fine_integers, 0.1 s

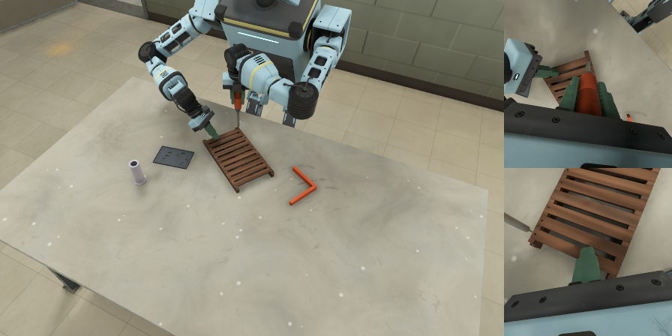R 386 -90 41, 1 62 -79, 100 0 1, 0. L 294 -24 188, 1 -1 -100, -42 91 -1, 29. Base. Camera 1301 524 1118, -58 -28 -76, -43 90 0
38648,-8955,4064,-18375,-18389,-6432,0,29400,-2433,18782,-6682,30668,-202,2945,0,0,0

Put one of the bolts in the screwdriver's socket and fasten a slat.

38646,-8971,3680,-18427,-18402,-6364,0,29166,-2393,18136,-6688,30691,-70,19,0,0,0
